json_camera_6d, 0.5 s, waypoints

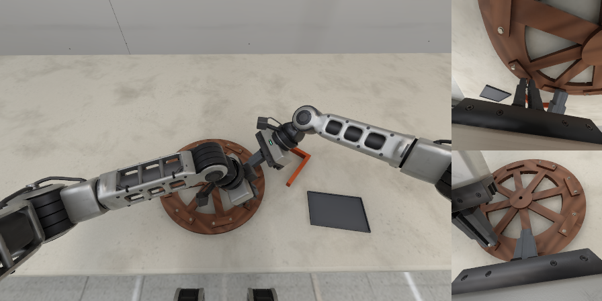R 64 46 594, -65 57 50, -23 -78 58, 0. L 72 107 547, 49 41 77, -29 -76 58, 6. Base. Head 0 53. Camera 542, 0 -60 -80
{"right": {"position": [0.064, 0.046, 0.594], "rotation": [-0.722, -0.264, -0.639, -0.233, -0.778, 0.584], "gripper": 0.000}, "left": {"position": [0.072, 0.107, 0.547], "rotation": [-0.822, 0.510, 0.253, -0.290, -0.758, 0.585], "gripper": 0.006}, "base": [0.000, 0.000, 0.000], "head": [0.001, 0.925]}

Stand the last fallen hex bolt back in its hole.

{"right": {"position": [0.064, 0.046, 0.594], "rotation": [-0.722, -0.264, -0.639, -0.233, -0.778, 0.584], "gripper": 0.000}, "left": {"position": [0.073, 0.110, 0.549], "rotation": [-0.815, 0.527, 0.241, -0.315, -0.752, 0.579], "gripper": 0.000}, "base": [0.000, 0.000, 0.000], "head": [0.000, 0.925]}
